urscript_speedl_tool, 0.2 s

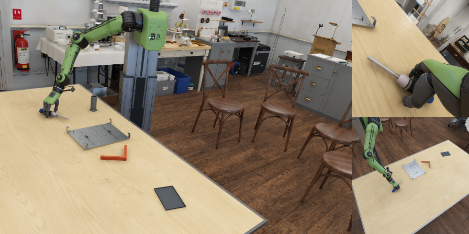R -654 882 1795, -7 100 4, -38 1 -93, 50, tips 15 20 124, 23 93 125, 6 79 124, -10 40 65. Base. Camera 1657, 6 40 91, 99 -15 0

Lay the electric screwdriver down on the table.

speedl(in_tool([0.000, 0.000, -0.004, 0.00, 0.00, 0.00]), a=5)
rq_move(105)
set_thumb([0.000, 0.000, 0.000])
set_index([0.000, -0.023, -0.004])
set_middle([0.000, 0.000, 0.000])
set_ring([0.000, 0.000, 0.000])
set_base([0.000, 0.000, 0.00])
